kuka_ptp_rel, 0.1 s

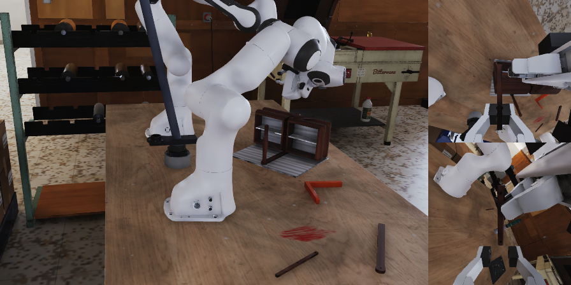R joints 19 49 29 78 61 80 6, 482 236 281, -71 69 -15, 32 50 80, 23. L joints 10 -31 8 153 11 52 -124, 429 232 322, 10 -11 -99, 71 -69 15, 6. Camera -231 -1581 674, 22 91 -34, 98 -22 3

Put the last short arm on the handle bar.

R: PTP_REL {A1 0.32, A2 -0.17, A3 0.09, A4 0.31, A5 0.09, A6 -0.67, A7 -0.14}
L: GRIP(0.0)
